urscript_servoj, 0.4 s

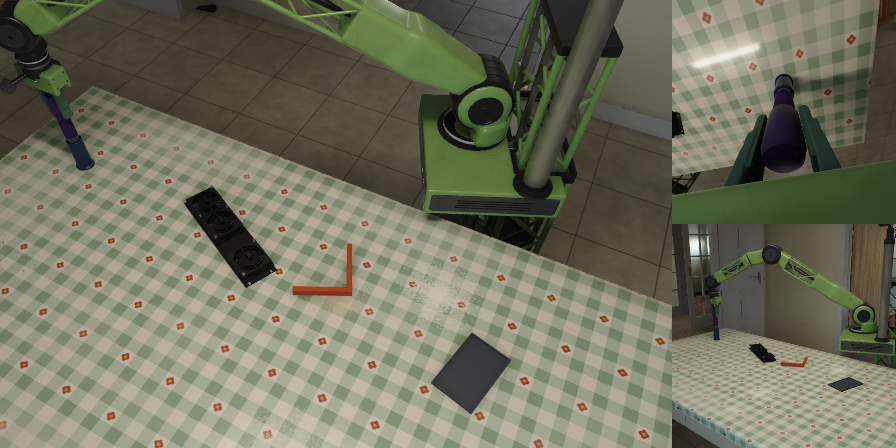R joints -4 54 64 0 61 118, 1073 69 175, 0 0 -100, 92 -40 0, 37. Torso joints 605. Base. Camera 348 1105 1084, 3 -62 -78, -100 -5 0
servoj([-0.0684, 0.9428, 1.1189, -0.0037, 1.0726, 2.0517])
rq_move(163)
set_torso([0.605])
set_base([0.000, 0.000, 0.0000])

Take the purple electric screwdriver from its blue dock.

servoj([-0.0683, 0.9405, 1.1119, -0.0036, 1.0902, 2.0515])
rq_move(188)
set_base([0.000, 0.000, 0.0001])
